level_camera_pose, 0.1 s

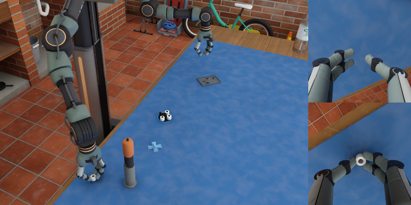R -219 900 711, 0 100 0, 78 0 63, 11, tips 0 -14 145, 12 14 146, -12 13 146. L 297 844 1568, 3 100 1, -90 4 -44, 21, tips 0 19 146, 12 -18 147, -12 -18 147. Base. Camera 924, 1 61 79, 100 -1 0
R445725428500600500578500563011t500500500i500500500m500500500 L574711642503600501410504456021t500500500i500500500m500500500 B500500500

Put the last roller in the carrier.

R446720429500600500577500563000t500510496i500493498m500493498 L574711642503600501410503456021i500501500m500501500
